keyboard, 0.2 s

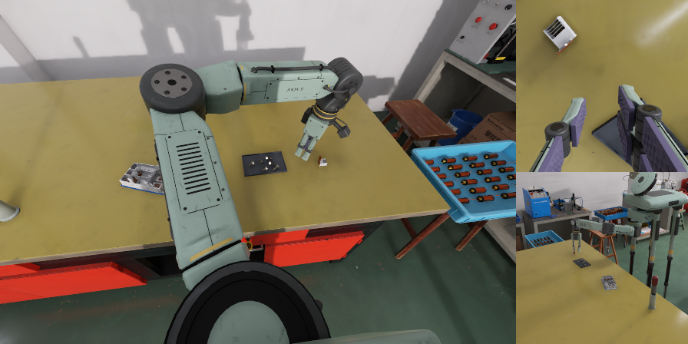R 154 466 477, -15 99 8, -54 -2 -84, 31. Base. Camera 541, 0 77 63, 100 0 0

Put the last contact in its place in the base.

> d37 w2 i1 q16 j2
